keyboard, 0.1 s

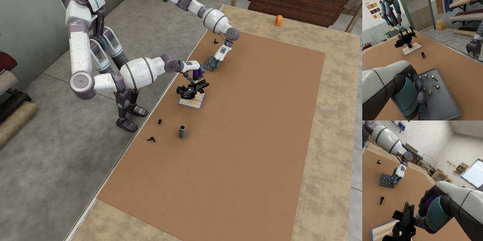R 79 1080 1114, 23 97 6, 89 -24 38, 25, tips 22 37 152, 33 82 153, 9 83 153. L 249 1270 1445, -16 98 10, 46 -1 89, 2, tips 24 -42 133, 27 -75 135, 9 -54 93. Base. Camera 2033, 0 80 59, 100 0 0

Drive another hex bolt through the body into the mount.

R> f1 x15 L> w1
